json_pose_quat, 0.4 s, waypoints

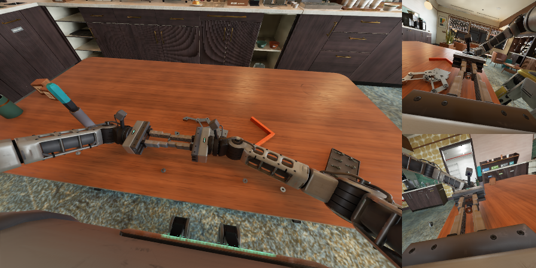R 359 140 878, 0 100 0, 100 0 0, 16. L 358 164 879, 0 -100 0, -100 0 0, 26. Base. Head 8 52. Camera 114 10 1250, 61 8 -79, 14 -99 0
{"right": {"position": [0.359, 0.140, 0.878], "rotation": [0.502, -0.500, -0.499, -0.498], "gripper": 0.016}, "left": {"position": [0.358, 0.164, 0.879], "rotation": [0.502, 0.498, -0.500, 0.499], "gripper": 0.026}, "base": [0.000, 0.000, 0.000], "head": [0.138, 0.908]}

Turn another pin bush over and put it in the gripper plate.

{"right": {"position": [0.359, 0.141, 0.878], "rotation": [0.502, -0.500, -0.499, -0.499], "gripper": 0.000}, "left": {"position": [0.360, 0.172, 0.879], "rotation": [0.502, 0.498, -0.500, 0.500], "gripper": 0.022}, "head": [0.138, 0.907]}
